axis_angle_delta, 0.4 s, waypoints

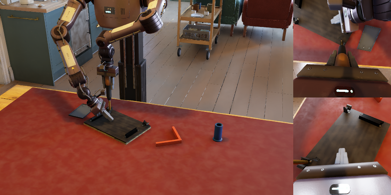R 428 64 31, -16 63 -76, 97 26 1, 0. L 322 15 170, 2 -1 -100, 1 -100 1, 34. Base. Camera 1922 746 1007, -85 -27 -46, -30 95 -1

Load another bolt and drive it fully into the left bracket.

right position: 0.0 0.0 -0.5; rotation: -0.83 -0.44 -0.34 0.4; gripper: 0.0
left position: -0.1 0.2 -0.7; rotation: -0.28 -0.14 0.95 0.4; gripper: 0.0
base: 0.0 0.0 0.0
